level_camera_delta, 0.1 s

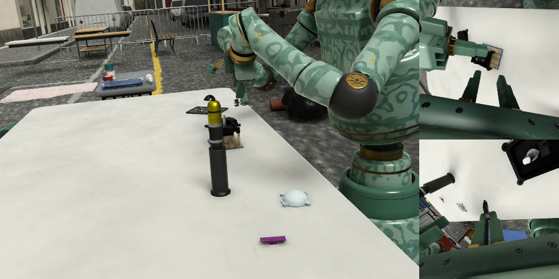R 79 276 1201, 9 80 -59, 17 57 81, 6. L 60 225 1125, -9 78 62, 9 63 -77, 31. Base. Camera 428, -2 31 95, 100 8 0

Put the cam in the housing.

R496492508486482513499 L494509528509506507500
